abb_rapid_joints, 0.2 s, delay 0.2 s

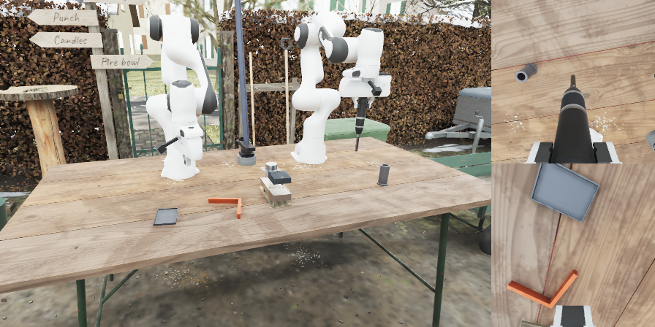R joints -12 -17 13 160 6 36 71, 430 -360 191, 0 0 -100, -97 -26 0, 0. L joints 6 -29 -4 142 -1 67 -7, 450 349 368, 0 -1 -100, -17 -98 1, 33. Camera 1521 -467 575, -90 27 -34, 29 96 0
T_ROB_R: MoveAbsJ [-11.6,-16.8,12.7,160.4,6.2,36.2,70.6], vmax, fine, tool0;
T_ROB_R: g_MoveTo 0.0;
T_ROB_L: MoveAbsJ [5.7,-29.2,-3.8,142.3,-1.5,67.1,-7.0], vmax, fine, tool0;
T_ROB_L: g_MoveTo 32.6;

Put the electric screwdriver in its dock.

T_ROB_L: MoveAbsJ [0.6,-27.3,-12.0,142.9,-5.9,64.2,-17.3], vmax, fine, tool0;
T_ROB_L: g_MoveTo 0.3;
